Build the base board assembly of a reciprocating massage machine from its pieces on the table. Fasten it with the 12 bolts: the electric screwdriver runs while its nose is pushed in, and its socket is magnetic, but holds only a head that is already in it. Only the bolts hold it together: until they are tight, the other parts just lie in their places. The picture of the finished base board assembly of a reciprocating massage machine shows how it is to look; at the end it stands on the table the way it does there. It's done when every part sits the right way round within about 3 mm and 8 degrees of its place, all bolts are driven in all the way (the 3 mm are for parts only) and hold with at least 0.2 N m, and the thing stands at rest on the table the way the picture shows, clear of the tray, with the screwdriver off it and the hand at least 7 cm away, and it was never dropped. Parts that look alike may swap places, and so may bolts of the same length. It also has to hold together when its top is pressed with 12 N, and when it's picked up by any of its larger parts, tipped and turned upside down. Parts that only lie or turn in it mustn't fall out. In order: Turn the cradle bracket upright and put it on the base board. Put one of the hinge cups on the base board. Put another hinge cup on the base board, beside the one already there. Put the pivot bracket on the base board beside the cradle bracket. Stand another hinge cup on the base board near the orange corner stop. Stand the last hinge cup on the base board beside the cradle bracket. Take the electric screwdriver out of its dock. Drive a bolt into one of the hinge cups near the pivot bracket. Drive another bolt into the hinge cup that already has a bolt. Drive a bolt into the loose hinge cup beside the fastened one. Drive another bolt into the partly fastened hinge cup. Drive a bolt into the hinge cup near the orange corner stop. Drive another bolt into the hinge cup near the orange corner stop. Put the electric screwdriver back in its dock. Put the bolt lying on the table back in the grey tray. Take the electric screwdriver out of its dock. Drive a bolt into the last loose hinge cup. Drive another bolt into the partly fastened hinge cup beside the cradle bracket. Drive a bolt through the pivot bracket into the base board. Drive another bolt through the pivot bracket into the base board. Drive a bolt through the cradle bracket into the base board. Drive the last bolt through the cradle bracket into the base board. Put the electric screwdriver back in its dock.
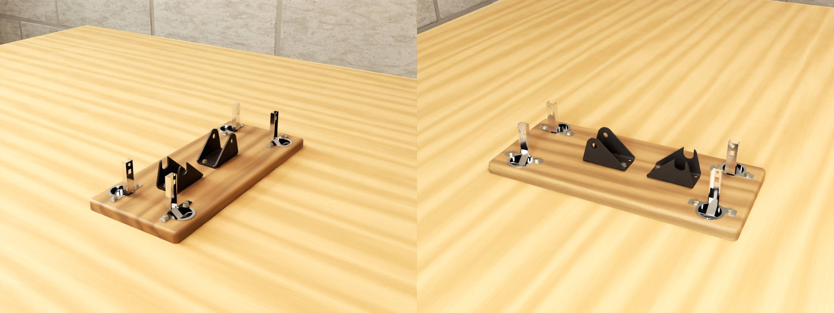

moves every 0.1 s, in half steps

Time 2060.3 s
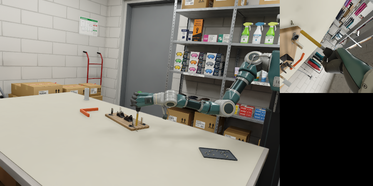C511 R495569546433508574428513432000t535564603i520538567m505536567r491533563l478532560e625567543

hold
hold
hold
Rr499511491
hold
hold
hold
hold
hold
hold
hold
hold
hold
hold
hold
hold
hold
hold
Rr498510491
hold
hold
hold
hold
hold
hold
Rr499511491
hold
hold
hold
hold
hold
hold
Rm500507492
Rl501509488
hold
hold
hold
hold
hold
Rm500508493
hold
Rl500508488
hold
hold
hold
hold
hold
hold
hold
Rr499511491
hold
hold
hold
hold
hold
hold
hold
Rl500508489
hold
hold
hold
hold
hold
hold
hold
hold
hold
Rl500508488
hold
hold
hold
hold
hold
hold
hold
hold
hold
hold
Rr499510490
hold
hold
hold
Rm499508492
hold
hold
hold
Rr499511491
hold
hold
hold
Rm500508493
hold
hold
hold
hold
hold
hold
hold
hold
hold
hold
Rr498510491
Rm500508492
hold
hold
hold
hold
Rl501508488
hold
Rr499511491
hold
hold
hold
hold
hold
Rm500508493
hold
Rl500508488
hold
hold
hold
hold
hold
hold
hold
Rr499511491
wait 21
Rm500507492
hold
hold
hold
hold
hold
hold
hold
hold
hold
hold
Rm499508493r499510490
hold
hold
Rm500508493
hold
hold
hold
Rr499511491
hold
hold
hold
hold
hold
hold
hold
hold
hold
hold
hold
hold
hold
hold
hold
hold
hold
hold
hold
Rr498510491
hold
hold
hold
hold
hold
hold
hold
Rr499511491
hold
Rm500507492
hold
hold
hold
hold
hold
hold
hold
hold
Rm500508493
hold
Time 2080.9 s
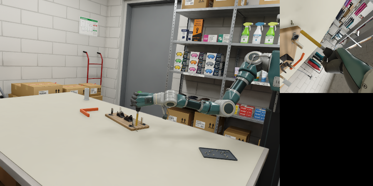C511 R495569546433508574428513432000t535564603i520538567m505536567r491533563l478532560e625567543

R503500501
R504504500
R504508500r499511491e497504514
R506514499
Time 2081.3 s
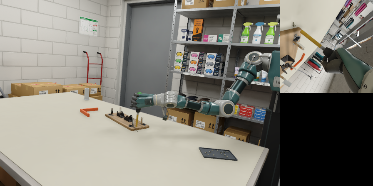C511 R495571546433508574428513432000t535564603i520538567m506536567r491533563l478532560e625568544

R507516501e497502514
R506518499
R504516500
R503512501
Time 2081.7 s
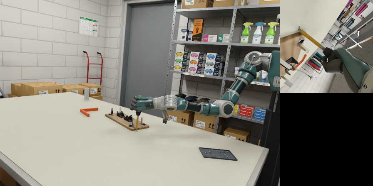C511 R496575546433508574428513432000t535564603i520538567m506536567r491533563l478532560e626569546

R503508501
R503504501
R503502501
hold
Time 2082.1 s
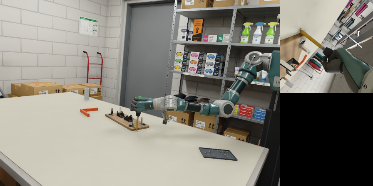C511 R496576546433509573428513432000t535564603i520538567m506536567r491533563l478532560e625568546

hold
hold
hold
hold
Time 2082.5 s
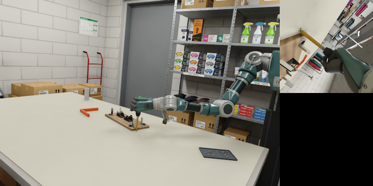C511 R495576546433509573428513432000t535564603i520538567m506536567r491533563l478532560e625568546

hold
hold
hold
R507500497
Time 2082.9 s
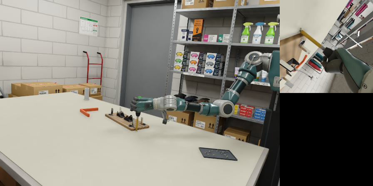C511 R495576546433509573428513432000t535564603i520538567m506536567r491533563l478532560e625568546

R510500493
R515500485l500508487
R519500479e509506501
R523500477
